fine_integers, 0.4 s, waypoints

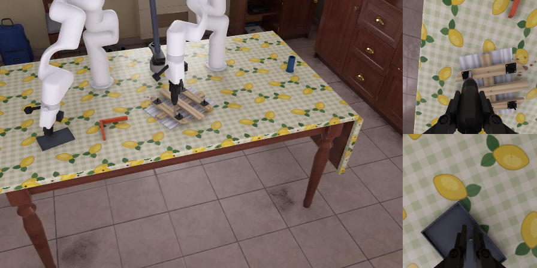R 447 -611 803, -11 -25 -96, -92 40 0, 10. L 498 -38 955, 2 -4 -100, -97 -26 -1, 31. Camera 1942 -414 1961, -72 25 -65, 31 95 3
44661,-61147,80345,15879,-24297,2263,975,49791,-3767,95499,24732,-19011,641,3085

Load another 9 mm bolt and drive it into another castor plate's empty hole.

44653,-61148,80342,16002,-24294,2113,988,49750,-3716,94986,24719,-19003,740,0
